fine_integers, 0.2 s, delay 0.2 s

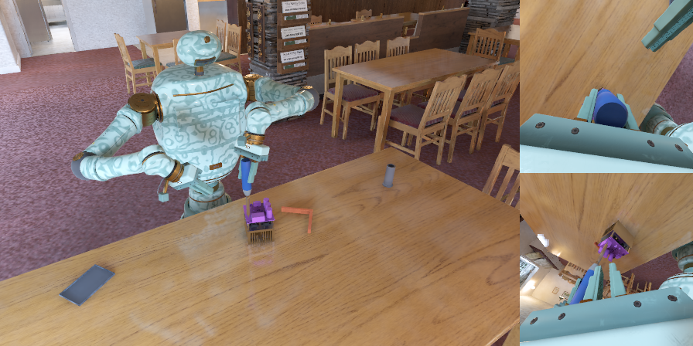R 483 -166 279, 10 69 -71, -75 -42 -51, 13. L 501 -32 297, 12 -32 -94, -94 -35 0, 32. Base. Camera 1409 -492 930, -74 42 -52, 50 86 -2
48267,-16629,27887,-21505,10355,2986,1270,50097,-3196,29659,23921,-16658,4270,3199,0,0,0

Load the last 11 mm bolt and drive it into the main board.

49684,-18726,34162,-25921,5751,1292,1270,50076,-3246,28164,23912,-16656,4261,8,0,-3,0
